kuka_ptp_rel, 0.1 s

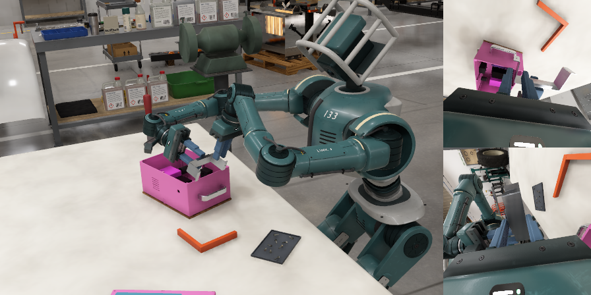R joints 87 26 -87 57 -24 95 -7, 491 -55 226, -55 76 -35, 27 -23 -93, 36. L joints 92 12 -71 103 -101 95 -145, 424 -58 233, 29 -23 -93, 79 61 9, 20. Torso joints 297. Base. Camera 703 1341 833, -19 -91 -38, -97 22 -5

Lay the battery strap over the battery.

R: GRIP(0.0)
L: PTP_REL {A1 0.70, A2 0.07, A3 0.63, A4 0.14, A5 0.86, A6 0.65, A7 0.23}
